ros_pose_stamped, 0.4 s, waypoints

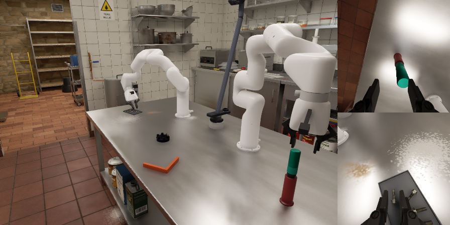R 344 -653 51, -2 69 -72, 99 -9 -12, 22. L 303 737 254, 0 0 -100, 34 -94 0, 56. Camera 1022 1076 584, -48 -82 -31, -86 51 -2
right_pose: {position: {x: 0.3442, y: -0.6525, z: 0.0512}, orientation: {x: -0.701, y: -0.608, z: -0.235, w: 0.289}}
right_gripper: {position: 0.0223}
left_pose: {position: {x: 0.3031, y: 0.7373, z: 0.2539}, orientation: {x: 0.985, y: 0.174, z: -0.001, w: 0.001}}
left_gripper: {position: 0.0564}

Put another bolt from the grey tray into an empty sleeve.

right_pose: {position: {x: 0.3435, y: -0.6525, z: 0.0355}, orientation: {x: -0.701, y: -0.608, z: -0.235, w: 0.289}}
left_pose: {position: {x: 0.3032, y: 0.7373, z: 0.2539}, orientation: {x: 0.985, y: 0.174, z: 0.000, w: 0.001}}
